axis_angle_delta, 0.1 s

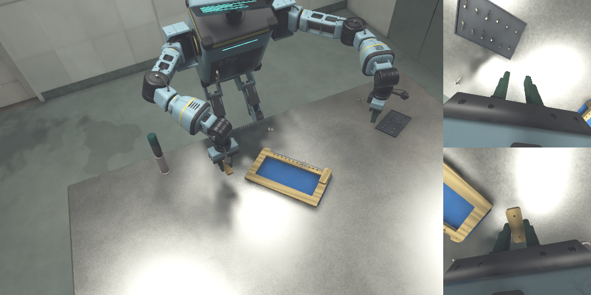R 610 -255 92, 1 -1 -100, 13 -99 1, 27. L 627 418 87, 0 -1 -100, 63 -77 0, 31. Base. Camera 1464 -437 1197, -65 13 -75, 33 93 -12

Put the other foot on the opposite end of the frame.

right position: -1.2 4.7 -0.1; rotation: 0.00 0.00 -1.00 14.5; gripper: 0.0
left position: 0.0 0.0 0.0; rotation: -0.02 0.98 0.19 0.1
base: 0.0 0.0 0.0
